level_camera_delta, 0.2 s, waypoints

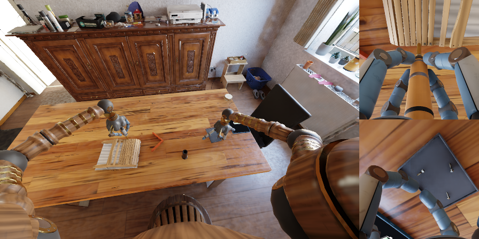R 342 958 571, 1 100 0, -30 0 95, 9, tips 0 -14 163, 146 0 158, 0 14 163, -145 0 159. L -423 807 506, 0 100 1, -67 1 -74, 28, tips 0 23 178, 23 0 179, 0 -24 179, -25 0 179. Base. Camera 991, 0 79 61, 100 0 0

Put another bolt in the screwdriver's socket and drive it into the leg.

R500500500500500500501t500500500i500500500m500500500r498500499 L500501501500500500499t500500500i500500499m500500499r500500499 B500500500
